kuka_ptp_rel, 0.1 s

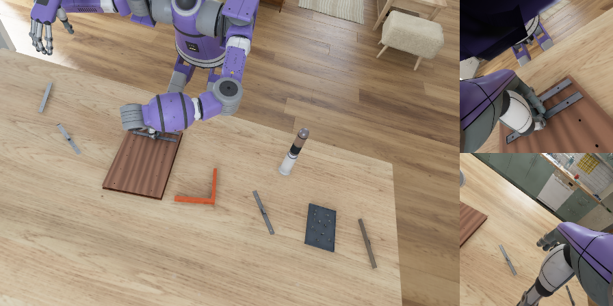R joints 103 67 -18 127 -97 113 -135, 421 -293 303, 0 0 -100, 100 0 0, 96, tips 15 -12 123, 21 106 124, 4 106 125, -13 107 122. L joints 113 14 -85 73 113 -103 -111, 462 14 39, 0 0 -100, 99 12 0, 5, tips 16 -35 124, 24 -54 126, 6 -55 125, -10 -41 61. Torso joints 301. Base. Camera 1074 359 902, -59 -6 -81, -27 95 13

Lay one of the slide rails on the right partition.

L: GRIP(3.3)
L: SET_thumb({thumb_x 0.0, thumb_y 1.5, thumb_z 0.5})
L: SET_index({index_x 0.4, index_y -1.6, index_z 0.5})
L: SET_middle({middle_x 0.1, middle_y -1.3, middle_z 0.5})
